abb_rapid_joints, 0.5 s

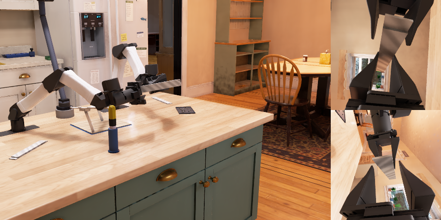R joints 25 55 66 -46 31 92, 530 105 211, 9 99 13, -19 -11 98, 55. L joints 4 18 122 -57 60 81, 556 144 221, 83 -55 10, 19 12 -97, 30. Camera 1772 -1031 548, -67 70 -25, 72 69 0
T_ROB_R: MoveAbsJ [25.0,55.2,66.4,-46.0,31.1,92.3], vmax, fine, tool0;
T_ROB_R: g_MoveTo 54.9;
T_ROB_L: MoveAbsJ [3.9,18.1,122.1,-56.6,60.5,81.2], vmax, fine, tool0;
T_ROB_L: g_MoveTo 29.8;

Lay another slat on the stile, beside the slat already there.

T_ROB_R: MoveAbsJ [25.3,55.8,65.1,-45.7,31.3,92.3], vmax, fine, tool0;
T_ROB_R: g_MoveTo 20.4;
T_ROB_L: g_MoveTo 19.8;
